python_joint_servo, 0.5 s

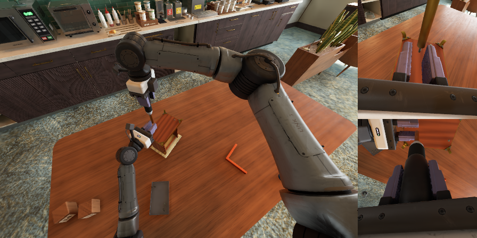R joints 104 22 -90 82 102 -96 14, 573 -76 437, 0 1 -100, 73 -69 0, 34. L joints 20 -6 -19 97 56 -46 134, 574 -62 260, 55 -83 -4, -83 -55 0, 19. Torso joints 383. Base. Head -27 54. Camera 225 -33 762, 52 -27 -81, -45 -89 0
right.servo_j([1.813, 0.379, -1.577, 1.429, 1.786, -1.677, 0.244])
right.gripper.move(0.034)
left.servo_j([0.350, -0.102, -0.326, 1.699, 0.983, -0.802, 2.333])
left.gripper.move(0.019)
torso.move(0.383)
base.move(0.000, 0.000, 0.000)
head.move(-0.471, 0.942)

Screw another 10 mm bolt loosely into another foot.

right.servo_j([1.800, 0.358, -1.579, 1.422, 1.772, -1.660, 0.257])
right.gripper.move(0.000)
left.servo_j([0.345, -0.063, -0.307, 1.772, 0.927, -0.895, 2.424])
left.gripper.move(0.069)
head.move(-0.473, 0.941)
